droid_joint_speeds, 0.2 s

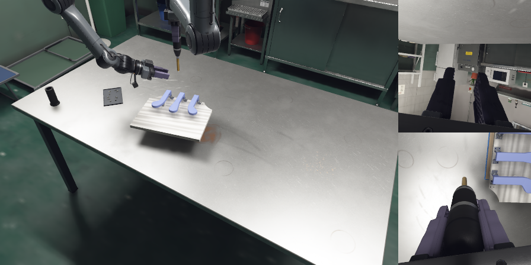R joints -2 6 -43 109 15 -104 -80, 323 -28 348, 0 1 -100, -95 -32 0, 36. L joints 11 24 -92 59 33 19 37, 311 33 154, 57 -73 -37, 80 60 4, 28. Torso joints 759. Base. Camera -762 -586 900, 68 28 -68, 39 -92 1

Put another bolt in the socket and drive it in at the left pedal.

[-0.42, 0.33, 0.23, 0.39, 0.19, 0.13, -0.29, 1.00, 0.21, 0.60, -0.28, 0.79, -0.32, -1.02, -0.52, 0.70, -0.001, 0.000, 0.000, 0.00]
